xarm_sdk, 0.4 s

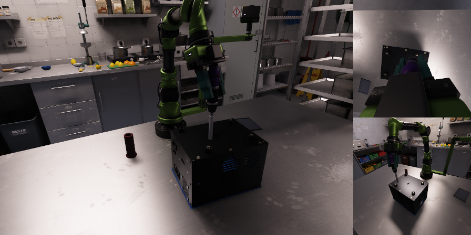R 467 -65 358, 39 7 -92, 20 -98 1, 35. Camera 886 -369 524, -83 38 -42, 43 90 -3
arm.set_servo_cartesian([466.7, -65.1, 358.3, 179.6, -23.5, 11.6])
arm.set_gripper_position(313)

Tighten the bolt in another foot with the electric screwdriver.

arm.set_servo_cartesian([463.3, -59.3, 358.6, 179.3, -24.3, 19.9])
arm.set_gripper_position(1)
